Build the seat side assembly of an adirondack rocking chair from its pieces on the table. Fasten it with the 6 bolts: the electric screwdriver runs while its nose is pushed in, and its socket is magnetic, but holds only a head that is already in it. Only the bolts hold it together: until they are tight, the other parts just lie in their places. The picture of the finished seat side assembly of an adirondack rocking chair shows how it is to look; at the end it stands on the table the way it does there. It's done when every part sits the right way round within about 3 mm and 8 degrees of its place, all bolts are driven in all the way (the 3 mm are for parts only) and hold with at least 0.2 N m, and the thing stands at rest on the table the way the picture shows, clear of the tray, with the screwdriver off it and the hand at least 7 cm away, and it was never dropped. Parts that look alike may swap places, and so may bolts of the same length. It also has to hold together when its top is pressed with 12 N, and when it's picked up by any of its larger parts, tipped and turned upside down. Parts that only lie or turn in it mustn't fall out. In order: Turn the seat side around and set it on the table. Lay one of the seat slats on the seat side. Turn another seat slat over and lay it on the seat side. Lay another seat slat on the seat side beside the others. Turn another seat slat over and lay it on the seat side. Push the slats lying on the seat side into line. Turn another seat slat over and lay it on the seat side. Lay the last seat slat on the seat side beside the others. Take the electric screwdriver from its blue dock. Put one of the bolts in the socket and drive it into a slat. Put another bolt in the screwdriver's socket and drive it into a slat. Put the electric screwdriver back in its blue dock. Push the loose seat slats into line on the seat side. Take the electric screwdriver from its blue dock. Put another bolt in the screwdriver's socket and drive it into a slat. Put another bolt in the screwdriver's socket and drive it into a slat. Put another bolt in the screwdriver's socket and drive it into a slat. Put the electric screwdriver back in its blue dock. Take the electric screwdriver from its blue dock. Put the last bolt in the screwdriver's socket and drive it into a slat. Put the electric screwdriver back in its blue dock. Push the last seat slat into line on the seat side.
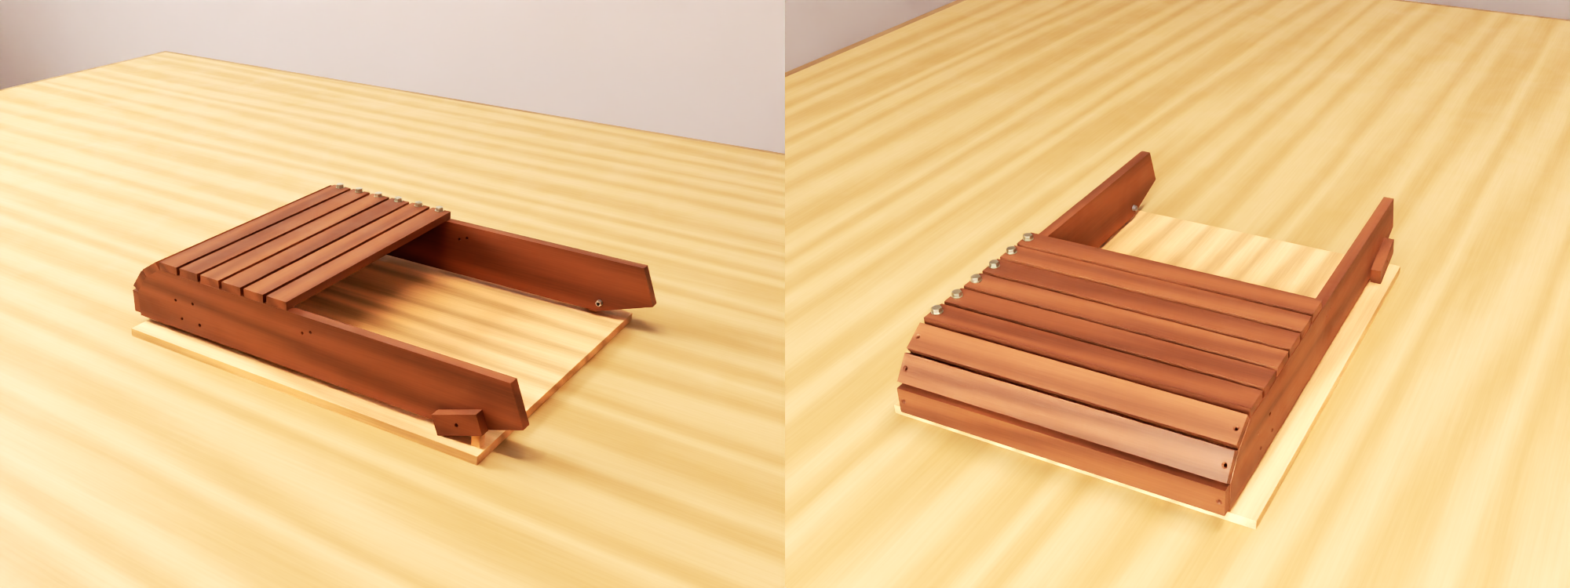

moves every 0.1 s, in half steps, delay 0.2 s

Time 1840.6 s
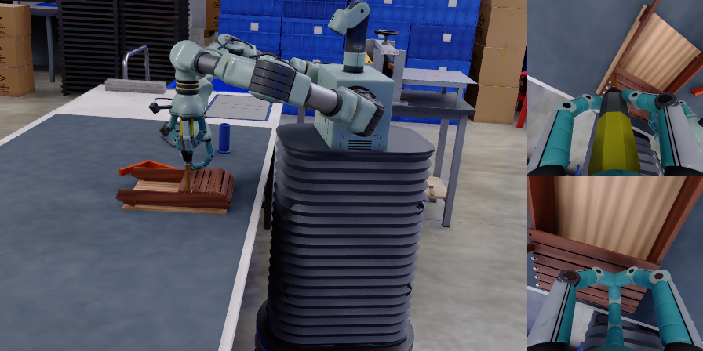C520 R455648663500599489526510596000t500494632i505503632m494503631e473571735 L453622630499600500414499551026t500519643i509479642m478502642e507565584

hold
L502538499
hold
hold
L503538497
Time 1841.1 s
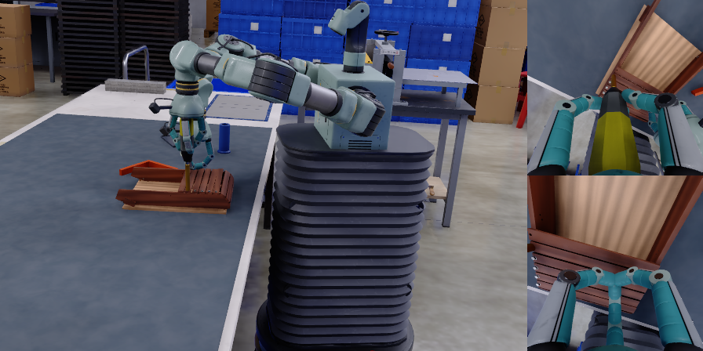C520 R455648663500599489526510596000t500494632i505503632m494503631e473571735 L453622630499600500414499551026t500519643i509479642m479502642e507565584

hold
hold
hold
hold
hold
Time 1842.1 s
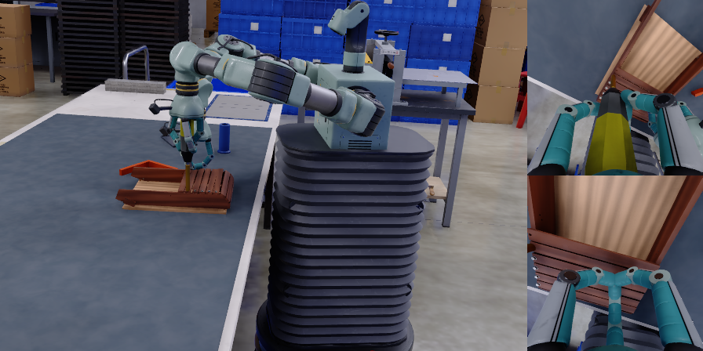C520 R455648663500599489526510596000t500494632i505503632m494503631e473571735 L453622630499600500414499551023t500517643i500475639m488512637e507566584

Lt500489495i499525497m511488500
Lt500492497i503523499m508486502
Lt500495498i506521501m504484504
Lt500497499i509520503m502483505
Lt500498500i510519504m500482506
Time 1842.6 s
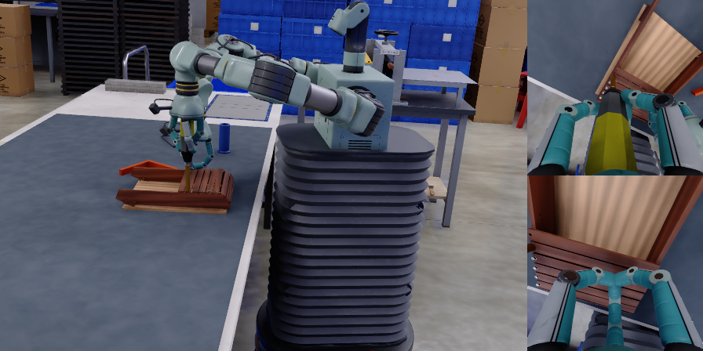C520 R455648663500599489526510596000t500494632i505503632m494503631e473571735 L453622630499600500414499551024t500518644i501475639m488511637e507566584

Lt500499500m500482506
Lt500496499i507519503m502483506
Lt500496499
Lt500497499i507519502m501482506
hold
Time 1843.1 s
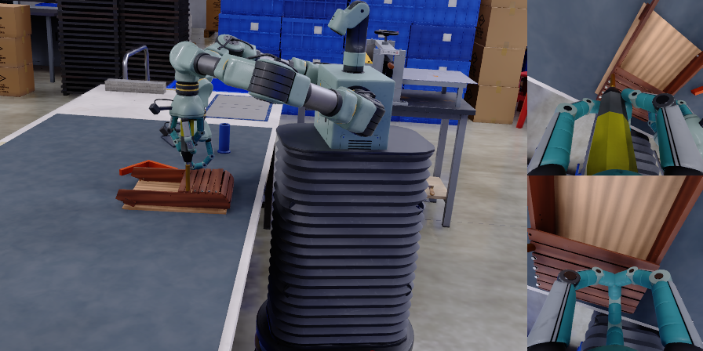C520 R455648664500599489526511596000t500494632i505503632m494503631e473571735 L453622630499600501414499551024t500519645i504475641m487511638e507566584

Lt500498499i509518503m500482506
Lt500499500m499481507
hold
L502528496
L502522496
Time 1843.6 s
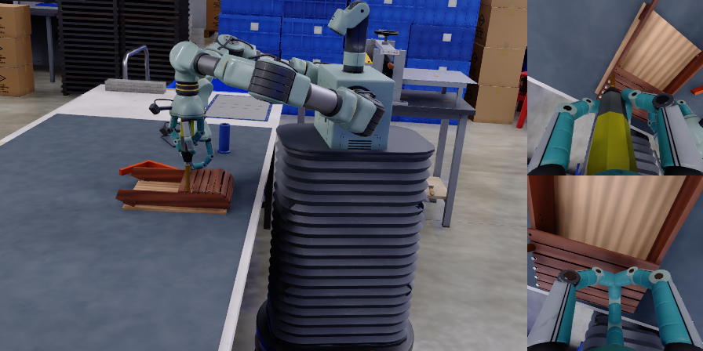C520 R455648664500599489526511596000t500494632i505503632m494503631e473571735 L453622630499600501414499551025t500519646i505475641m487511638e507566584

L502510496i508517503
L500498497
L502490496
L503486497500500503500i501515500m502485504
L513486497503500507500t500495498i495510498m505497499
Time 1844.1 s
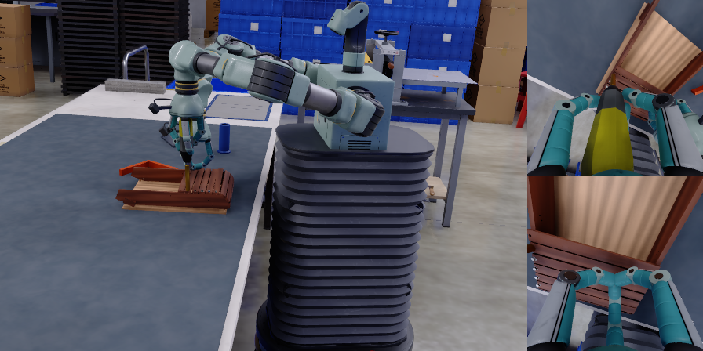C520 R455648663500599489526510596000t500494632i505503632m494503631e473571735 L453621630500600500414500551026t500522647i515480646m484500644e507565585

L523492494507500518500t500493497i491508497m507503496
L535498489510500525500t500490497i490507497m507507496
L543500486512500534500t500490496
L549504484516500539500
L550506485517500540500t500491496i493507497m505503497
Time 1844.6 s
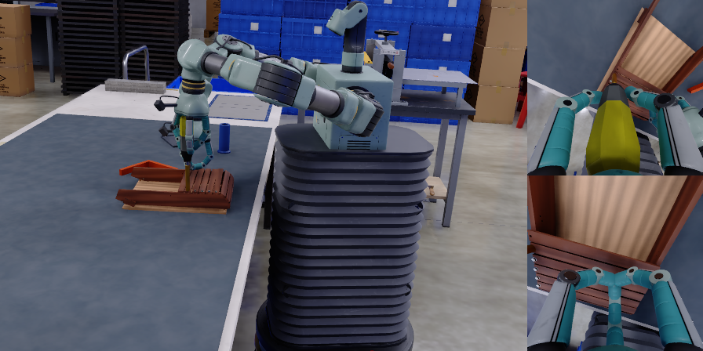C520 R455648663500599489526510596000t500494632i505503632m494503631e473571735 L457620628489599504415489551027t500524648i515482646m483496645e514567577

L549510484517500540500t500492497i495507498m504501498
L547514485516500539500t500493498i497508498m504500499
L546516486515500537500m505501498
L542514489515500534500i496508498
L532502492511500527500
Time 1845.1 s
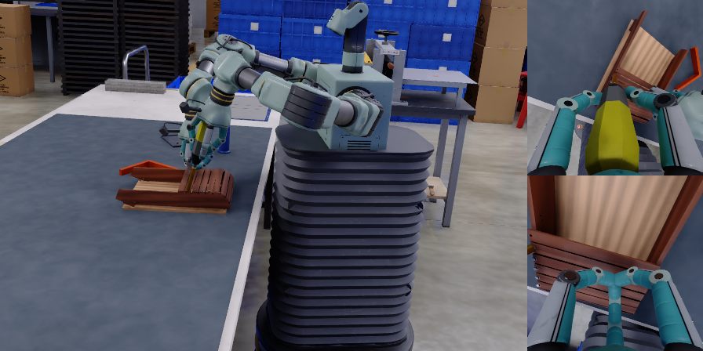C520 R455648663500599489526510596000t500494632i505503632m494503631e473571735 L465622625463592514422461548027t500524648i514482646m483496645e531577562

L519490495t500494498i497508498m503501499
L507480499503500507500m503500499
L503478500t500495498i498508498m502499499
Lt500496498i498508499m501499500
Li498508498
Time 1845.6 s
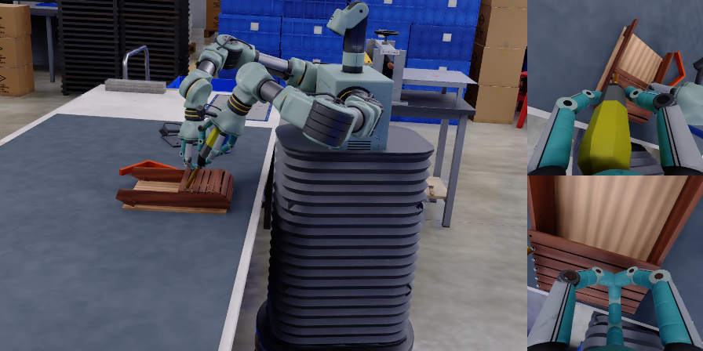C520 R455648663500599489526510596000t500494632i505503632m494503631e473571735 L469622623452586519427449546028t500523647i516481647m483494645e539581558

Li497508498m502501499
Lt500495498i494508497m503502498
Lt500494498i492508496m505504497
Li491508496m505505497
Lt501493498i490508495m505505497
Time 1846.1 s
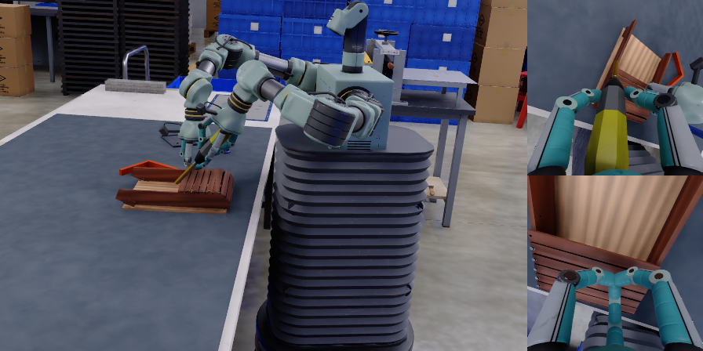C520 R455648663500599489526510596000t500494632i505503632m494503631e473571735 L469621623452586519427449546028t500523647i518482648m484494645e539581558

hold
hold
Li493509497m505503498
Lt500495498i495509497m504501499
Li496509497m503500499
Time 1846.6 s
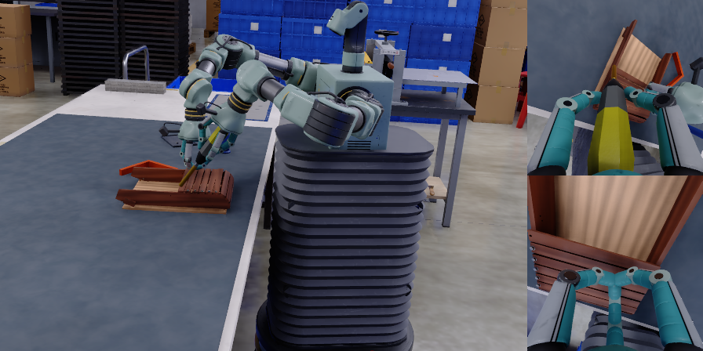C520 R455648663500599489526510596000t500494632i505503632m494503631e473571735 L469621623452586519427449546027t500523647i515481647m483496644e539581558

Li497509497m503499499
Lt500496499i497508498m502499500
Li497508498m503500499
Lt500496498i495508497m503501499
hold
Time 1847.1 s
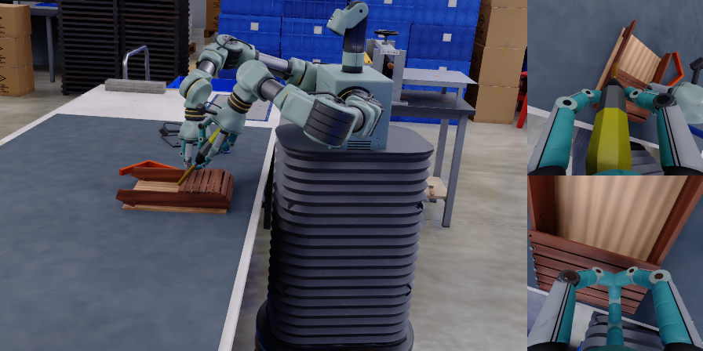C520 R455648663500599489526510596000t500494632i505503632m494503631e473571735 L469621623452586519427449546028t500523647i517481647m483494645e539581558

Lt500496498i496508497m502500499
Li495508498m503501499
Lt500494498i492508496m505504497
Lt501493497i490508495m506506496
Lt501493498m505505497
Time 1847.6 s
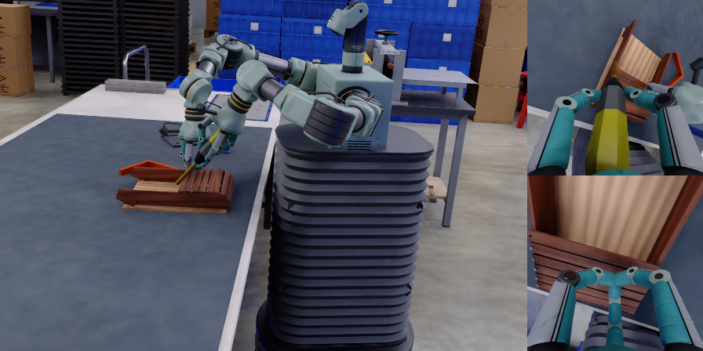C520 R455648663500599489526510596000t500494632i505503632m494503631e473571735 L469621623452586519427449546028t500523647i518481648m484494645e539581558

hold
Li491509496m506504497
hold
Lt501494498i493509497m504502499
Lt500495498i495509497m503500499
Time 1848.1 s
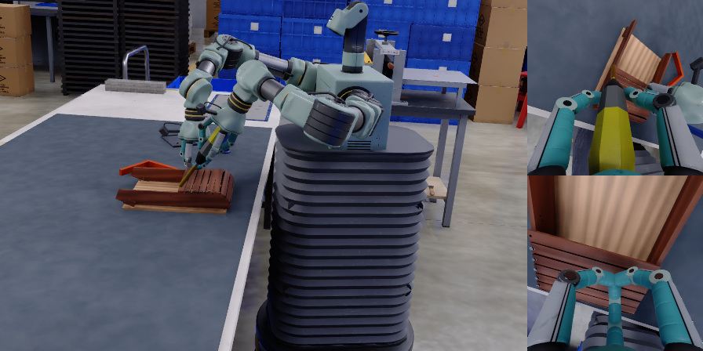C520 R455648663500599489526510596000t500494632i505503632m494503631e473571735 L469621623452586519427449546027t500523647i515481647m483496644e539581558

Li497509498m502499500
Lt500496498i498509498m502498500
Lt500497498i499508498m501497500
Lt500497499i499508498
Lt500496499i496508498m502500499
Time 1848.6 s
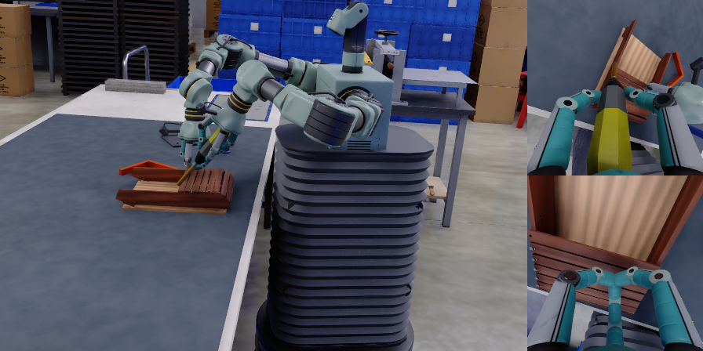C520 R455648663500599489526510596000t500494632i505503632m494503631e473571735 L469621623452586519427449546028t500523647i517481647m483494645e539581558

Lt500494498i491508496m505505497
Lt501492497i488507494m507508495
Lt501493497i489508495m506507496
Li491508496m505504498
Li492509496m506503498
